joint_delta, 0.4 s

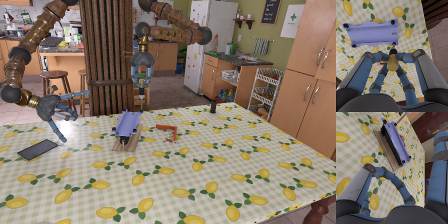R joints 86 42 -97 87 103 -77 -8, 568 -263 916, 6 87 -49, 99 -1 10, 0, tips 0 -8 162, 135 0 167, 0 8 162, -136 0 166. L joints 45 68 -102 130 63 -95 102, 481 92 1039, 4 -1 -100, -96 -29 -3, 24, tips 0 27 177, 22 -1 178, 1 -16 177, -20 -1 178. Torso joints 499. Base. Camera 1577 -231 1394, -83 37 -42, 38 92 6

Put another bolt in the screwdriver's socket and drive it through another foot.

Rt500500500i500500500m500499499r500500500 L511500523499515568381485t497465476i463514474m501523485r539509471 B500500500
